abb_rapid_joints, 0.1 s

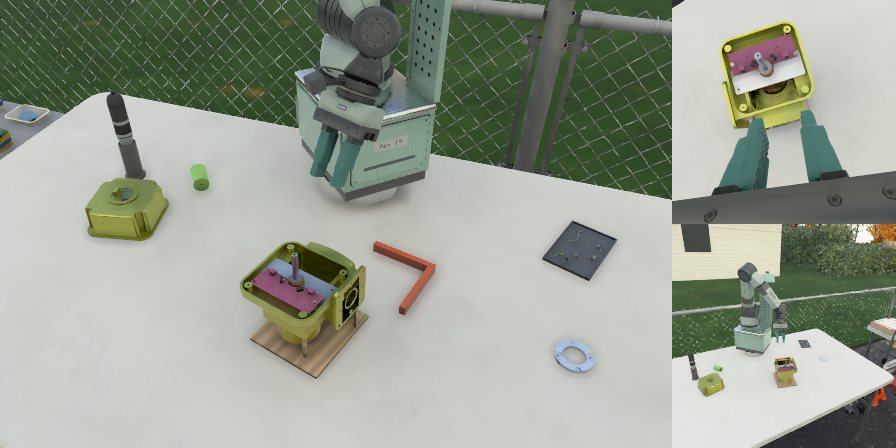R joints -12 25 67 139 95 -45 121, 206 297 270, 45 20 -87, 40 -91 0, 32. Camera 514 995 810, -32 -69 -65, -91 42 0
MoveAbsJ [-11.8,25.4,66.7,139.1,95.4,-44.8,120.7], vmax, fine, tool0;
g_MoveTo 32.2;

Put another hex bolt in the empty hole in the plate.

MoveAbsJ [-21.5,27.7,66.1,138.4,91.3,-48.3,124.2], vmax, fine, tool0;
g_MoveTo 29.2;
